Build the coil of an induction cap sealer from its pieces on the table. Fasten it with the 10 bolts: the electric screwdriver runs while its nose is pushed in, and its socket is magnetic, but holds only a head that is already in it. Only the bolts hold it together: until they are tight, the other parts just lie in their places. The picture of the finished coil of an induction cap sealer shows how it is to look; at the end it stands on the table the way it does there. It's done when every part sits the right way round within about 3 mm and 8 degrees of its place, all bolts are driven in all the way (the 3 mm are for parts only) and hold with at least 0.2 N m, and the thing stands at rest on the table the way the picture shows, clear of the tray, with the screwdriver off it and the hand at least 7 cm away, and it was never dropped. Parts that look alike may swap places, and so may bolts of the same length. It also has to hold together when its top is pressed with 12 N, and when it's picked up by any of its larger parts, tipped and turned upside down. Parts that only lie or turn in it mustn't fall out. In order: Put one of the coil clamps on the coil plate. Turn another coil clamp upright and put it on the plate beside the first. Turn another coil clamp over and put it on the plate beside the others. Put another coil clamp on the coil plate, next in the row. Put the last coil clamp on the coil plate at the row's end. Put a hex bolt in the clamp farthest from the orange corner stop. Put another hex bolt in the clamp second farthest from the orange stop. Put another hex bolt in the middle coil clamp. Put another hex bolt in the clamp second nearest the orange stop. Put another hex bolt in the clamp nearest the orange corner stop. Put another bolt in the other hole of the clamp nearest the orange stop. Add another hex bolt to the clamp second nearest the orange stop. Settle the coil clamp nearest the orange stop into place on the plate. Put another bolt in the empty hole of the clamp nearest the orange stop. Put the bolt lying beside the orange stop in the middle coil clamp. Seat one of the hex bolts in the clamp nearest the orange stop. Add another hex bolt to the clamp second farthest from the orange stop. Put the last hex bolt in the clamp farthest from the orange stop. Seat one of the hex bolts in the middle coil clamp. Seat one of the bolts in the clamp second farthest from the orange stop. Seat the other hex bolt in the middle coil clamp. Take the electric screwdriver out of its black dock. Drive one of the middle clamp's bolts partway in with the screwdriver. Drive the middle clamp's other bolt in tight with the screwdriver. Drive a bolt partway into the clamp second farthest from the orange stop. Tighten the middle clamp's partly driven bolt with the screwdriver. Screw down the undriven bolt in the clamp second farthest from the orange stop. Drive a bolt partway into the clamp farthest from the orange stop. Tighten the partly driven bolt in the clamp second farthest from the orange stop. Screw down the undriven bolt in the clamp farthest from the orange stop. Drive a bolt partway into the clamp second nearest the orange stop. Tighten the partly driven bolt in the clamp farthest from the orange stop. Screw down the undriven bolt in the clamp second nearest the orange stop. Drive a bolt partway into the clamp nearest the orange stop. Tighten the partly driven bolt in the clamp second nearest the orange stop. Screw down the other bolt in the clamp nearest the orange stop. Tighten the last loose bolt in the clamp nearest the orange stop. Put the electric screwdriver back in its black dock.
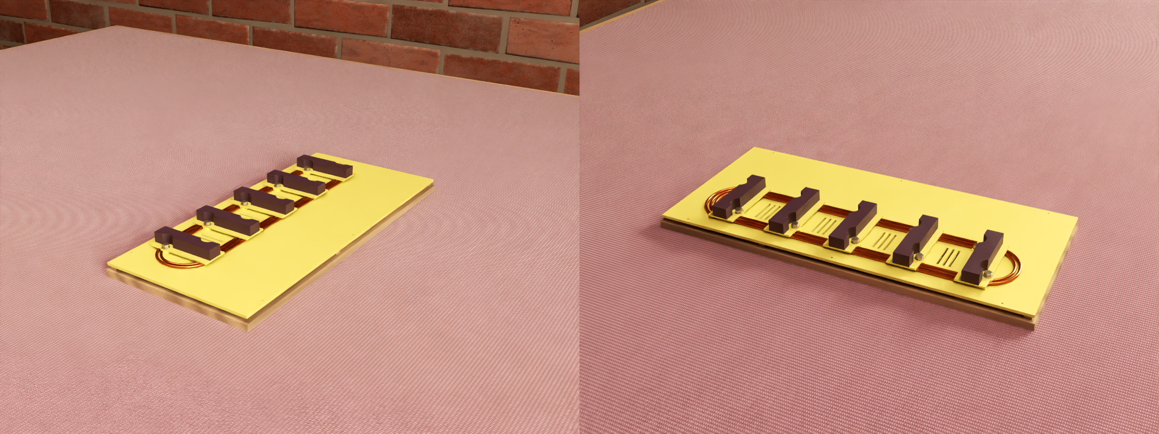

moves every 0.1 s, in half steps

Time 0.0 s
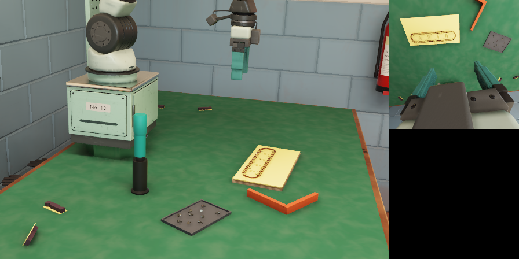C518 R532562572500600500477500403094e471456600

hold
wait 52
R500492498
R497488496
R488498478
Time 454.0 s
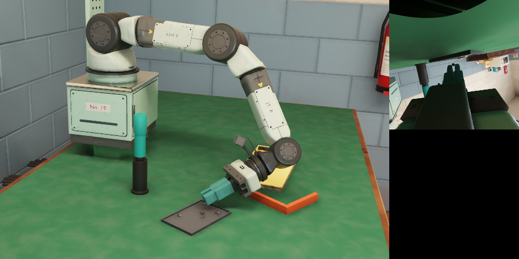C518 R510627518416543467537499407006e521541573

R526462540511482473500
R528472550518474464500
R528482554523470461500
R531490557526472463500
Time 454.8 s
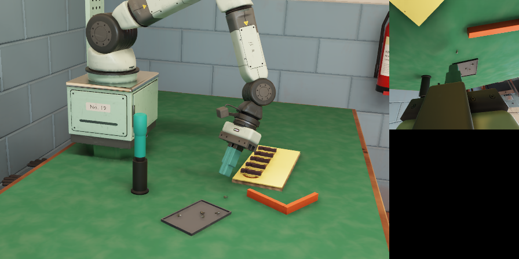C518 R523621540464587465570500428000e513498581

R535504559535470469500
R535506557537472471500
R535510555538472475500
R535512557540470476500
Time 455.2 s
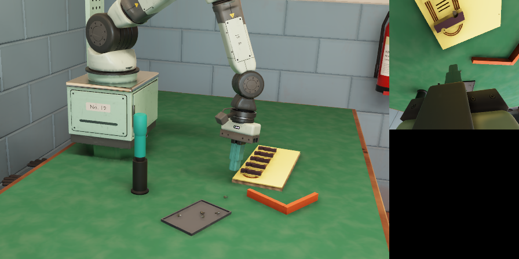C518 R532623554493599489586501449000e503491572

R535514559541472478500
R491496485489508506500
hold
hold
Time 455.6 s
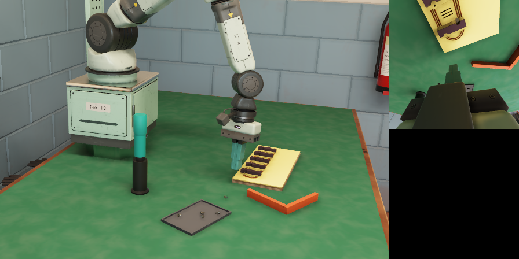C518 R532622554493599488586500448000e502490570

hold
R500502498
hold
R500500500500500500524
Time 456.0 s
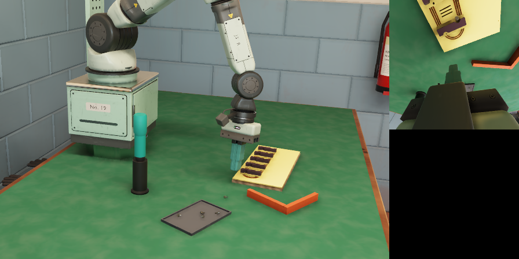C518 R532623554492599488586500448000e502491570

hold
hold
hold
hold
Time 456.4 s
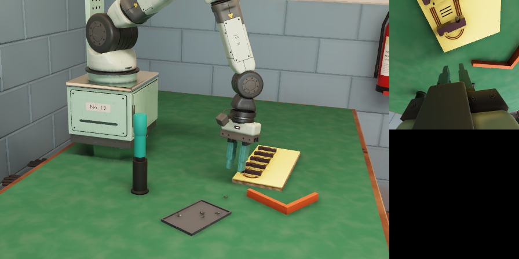C518 R532623554493599488586500448024e502491570

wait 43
R500496498
R500488498500500500540
R493484483493500505540
R484488456480500512540
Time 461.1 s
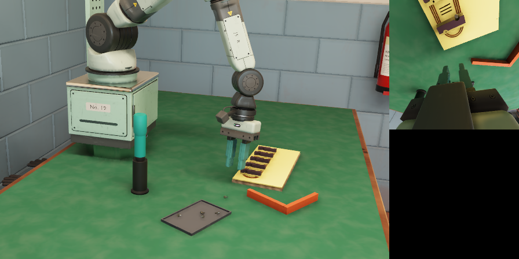C518 R531621552491599486586501448032e502489571

R474496438470500516540
R471498430465500519540
R477500443472500515529
R486506468487500508500
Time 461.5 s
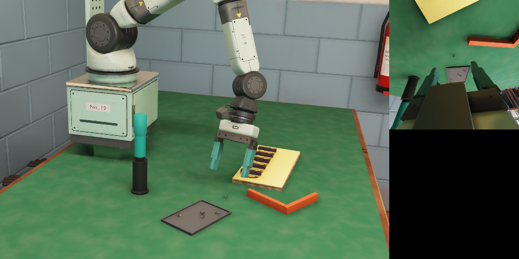C518 R525620539479592466586500448087e509492580

R494506487494500503500
hold
R500502500
hold
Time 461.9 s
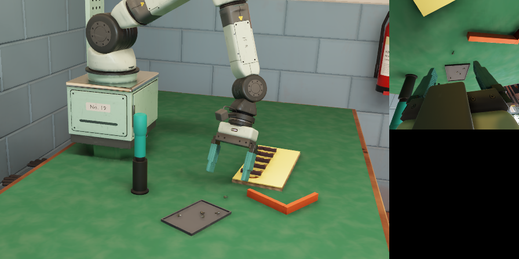C518 R524621537478591464586500448090e510494580

hold
hold
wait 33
R500500500502500500495
R500506498504506497500
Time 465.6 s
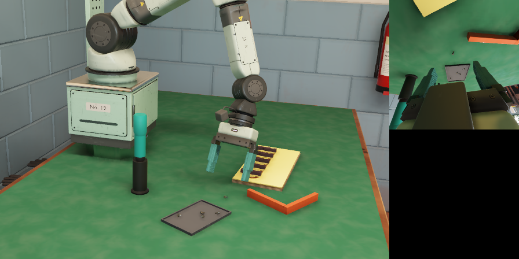C518 R525621537478591464585500448090e510494580

R500512498507512495493
R498518498514522489504
R498520500519532484493
R500522498523536481500
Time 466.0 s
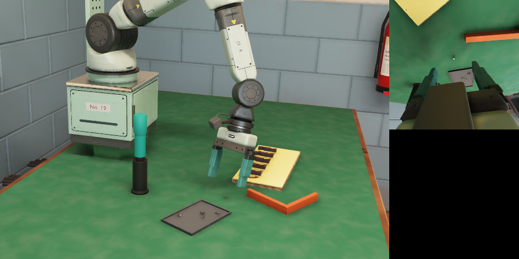C518 R524625537481596479573499432079e506495571

R500524498522538478500
R502524500520540476493
R500524500520538476500
R500524498514530479493
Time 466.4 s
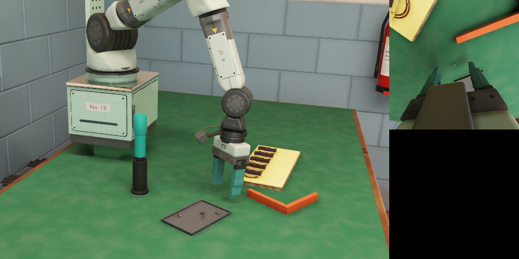C518 R524630536495600497551500414063e496498556

R500522500510520486500
R500518502505510493493
R500512498
R498506500500500498493
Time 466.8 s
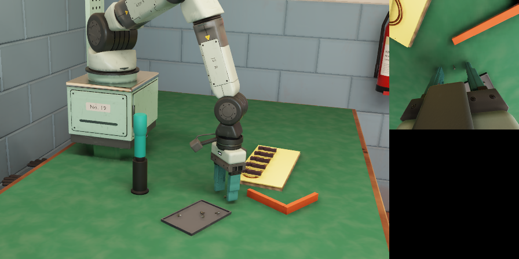C518 R525634537500600500545500411049e493501552

hold
R500500500500500500493
hold
R500500500500500500493
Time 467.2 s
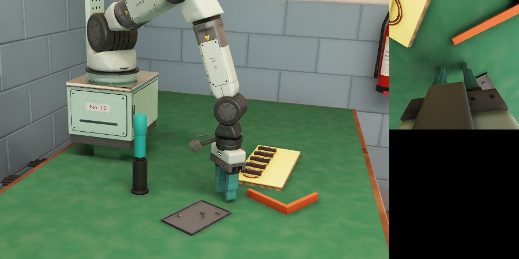C518 R524634537500600500545500411035e493501551

hold
R500500500500500500496
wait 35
R500500500500500500493
hold
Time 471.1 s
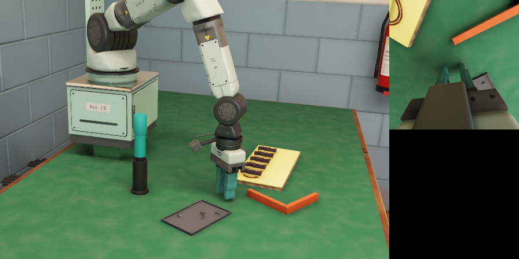C518 R524634537500600500545500411030e493501551

R500502498
R500502498500500500493
hold
hold
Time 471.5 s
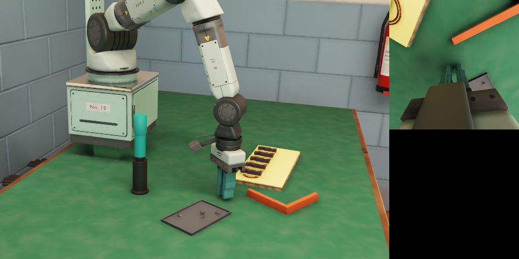C518 R524634536500600500545500411016e493501551

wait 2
R500502500
R498506500500500500503
R498506500
R500506500
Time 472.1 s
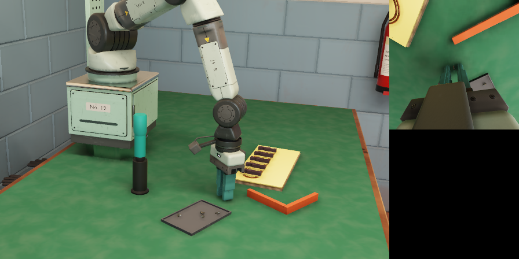C518 R524635537500600500545500411019e493502551

R500506500500500500495
hold
hold
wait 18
R502498502
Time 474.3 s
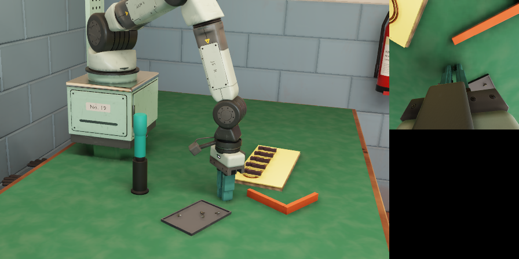C518 R524636537500600500545500411014e494503551

hold
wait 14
R500500500500500500497
hold
hold
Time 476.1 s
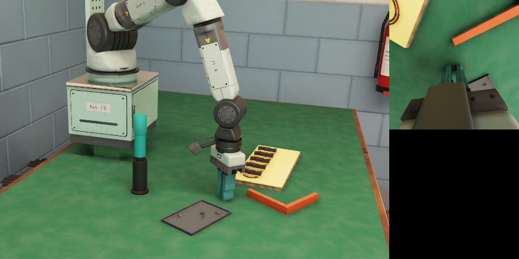C518 R524636537500600500545500411011e494502551

R500500500500500500497
hold
R500500500500500500497
hold
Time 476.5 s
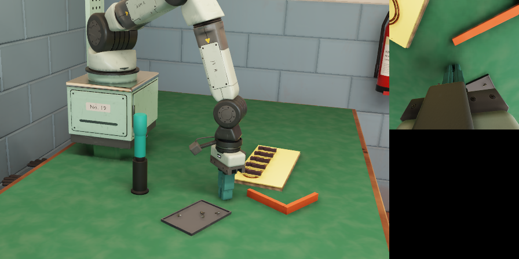C518 R524636537500600500545500411006e494502551

R500496500
R500492500500500500508
R500486500
R500484500
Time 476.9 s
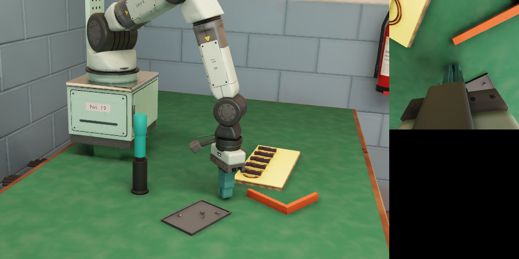C518 R524634537500600500545500411006e493501552

hold
hold
hold
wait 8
R500498500
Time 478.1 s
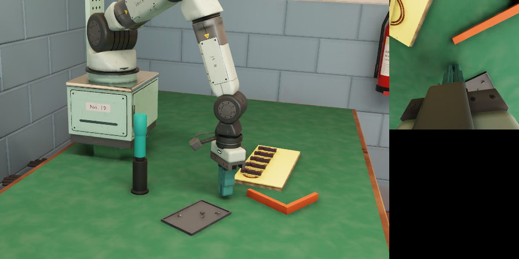C518 R524633537500600500545500411006e493500552

hold
hold
hold
R500494500
R500484500
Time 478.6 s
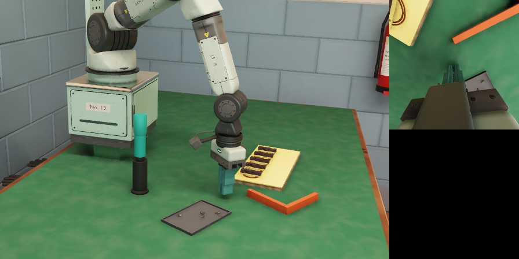C518 R524632537500600500545500411006e492500552

R499474496500516500500
R495472493500538500500
R492478491500552500500
R490486490500556500500
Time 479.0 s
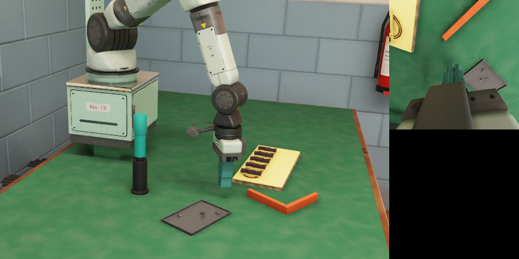C518 R523626535500600500517500402006e491495554

R490490488500556502500
R489492484500558500500
R489496486500558500500
R485500486500556500500
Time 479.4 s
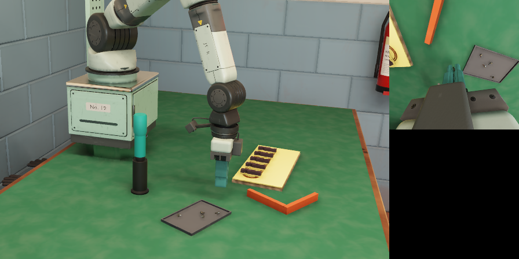C518 R521625532500600500473500404006e491494555

R487500484500558500500
R487500484500558500500
R487500484500558500500
R487502486500556500500
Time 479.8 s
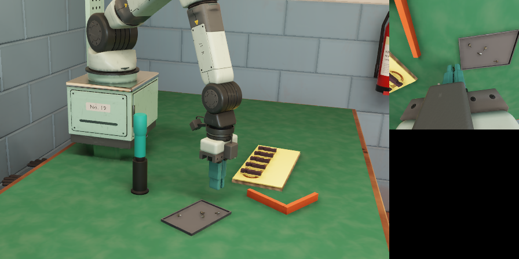C518 R518625528500600500435500424006e492494556

R487502486500558500500
R487502486500558500500
R487504484500556500500
R485504485500556500500
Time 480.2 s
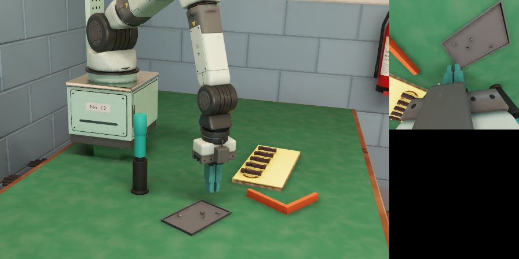C518 R515626525500600500409500459006e493494556

R488504488500558500500
R490506488500558500500
R492508487500558500500
R490510488500558500500
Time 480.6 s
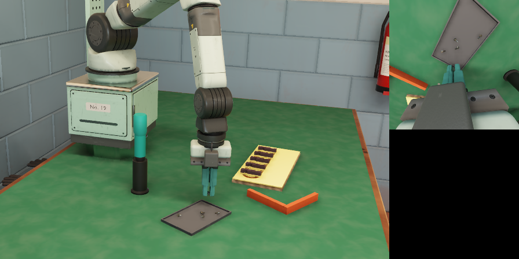C518 R512627523500600500400500503006e495496557

R490512490500556500500
R492516491500556500500
R495522493498550500500
R495528495498538500500
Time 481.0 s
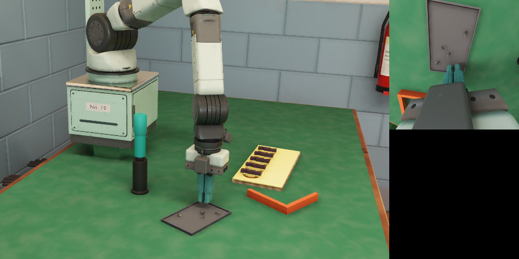C518 R511631521500600500409500541006e498500557

R497524496500522500500
R500518498
hold
R500502500
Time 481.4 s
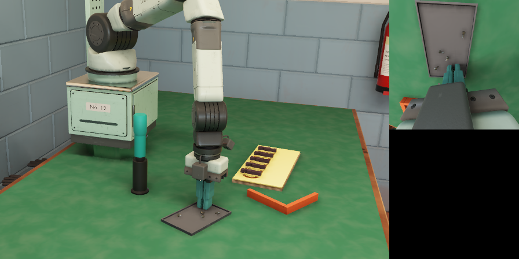C518 R511635520500600500412500547006e499503556

hold
hold
hold
hold
R500500500500500500516
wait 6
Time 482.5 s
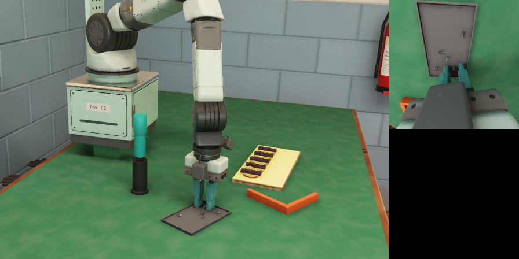C518 R511635520500600500411500547022e499503555

hold
hold
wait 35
R500496500500498500500
R498488500502494498500
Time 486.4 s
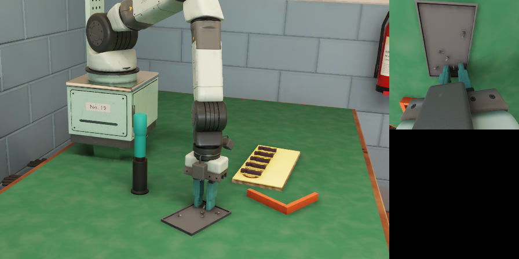C518 R511634520500600500411500546022e499503556

R498484500507482497500
R496488501513462495500
R494492501517450495500
R494492501520446496500
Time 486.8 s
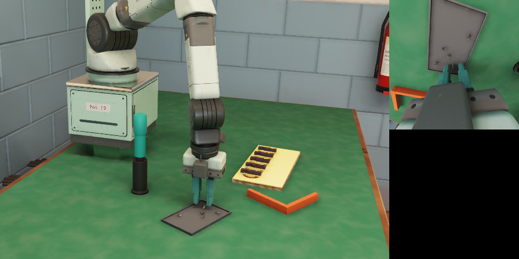C518 R510632521502600507404500527022e492501551

R494492501522444498500
R494494501522444500500
R494494499521446502500
R496494499519446505500
